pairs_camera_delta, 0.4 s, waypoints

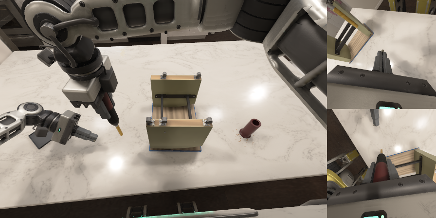R -145 -1 358, 0 60 80, 7 -80 60, 30. L -263 108 519, 84 44 31, -52 81 28, 2. Base. Head -4 53. Camera 1308, 0 -60 -80

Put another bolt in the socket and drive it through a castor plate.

R: position x=+0 y=+0 z=-1 grip=-10 | L: position x=+46 y=-2 z=-8 rotation rx=-28.4 ry=-3.5 rz=-13.8 grip=-2 | base forward=+0 left=+0 turn_left=+0.0 | head pan=+0.0 tilt=-0.1
